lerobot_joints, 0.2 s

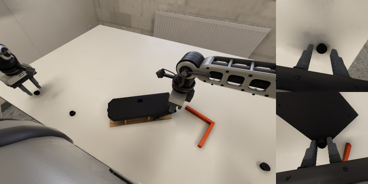R joints 86 8 -102 88 -94 77 -10, 413 27 77, 0 0 -100, 100 0 0, 23. L joints 55 97 -92 65 -69 59 -122, 224 688 35, 0 0 -100, -100 -10 0, 40. Torso joints 383. Base. Head 27 50. Camera 109 35 491, 57 29 -77, 45 -89 0
{"right_j1.pos": 86.0, "right_j2.pos": 8.3, "right_j3.pos": -102.2, "right_j4.pos": 87.8, "right_j5.pos": -93.6, "right_j6.pos": 77.0, "right_j7.pos": -9.7, "right_grip.pos": 21, "left_j1.pos": 55.0, "left_j2.pos": 96.9, "left_j3.pos": -91.9, "left_j4.pos": 65.4, "left_j5.pos": -68.6, "left_j6.pos": 59.1, "left_j7.pos": -122.2, "left_grip.pos": 36, "t1.pos": 382.6, "forward.pos": 0.0, "left.pos": 0.0, "turn_left.pos": 0.0, "pan.pos": 26.9, "tilt.pos": 50.0}

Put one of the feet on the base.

{"right_j1.pos": 85.9, "right_j2.pos": 8.5, "right_j3.pos": -102.3, "right_j4.pos": 87.8, "right_j5.pos": -93.7, "right_j6.pos": 76.9, "right_j7.pos": -9.9, "right_grip.pos": 33, "left_j1.pos": 55.0, "left_j2.pos": 96.9, "left_j3.pos": -91.9, "left_j4.pos": 65.4, "left_j5.pos": -68.6, "left_j6.pos": 59.2, "left_j7.pos": -122.2, "left_grip.pos": 36, "t1.pos": 382.6, "forward.pos": 0.1, "left.pos": 0.0, "turn_left.pos": 0.0, "pan.pos": 26.9, "tilt.pos": 50.0}
